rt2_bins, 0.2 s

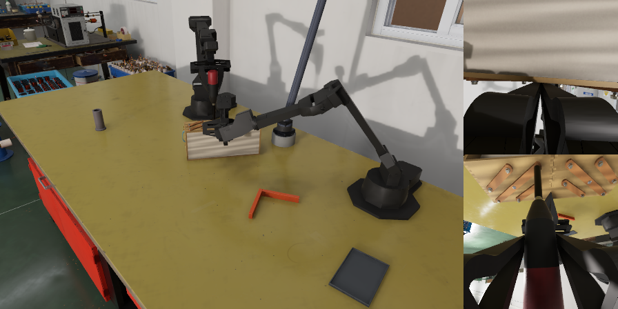R 264 -139 257, 37 63 -68, -85 52 1, 36. L 271 -75 135, -58 -75 -31, 79 -61 -1, 0. Camera 1002 781 664, -58 -64 -50, -74 67 1

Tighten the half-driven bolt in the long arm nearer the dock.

0 128 128 130 129 127 128 155 128 128 128 128 128 128 255
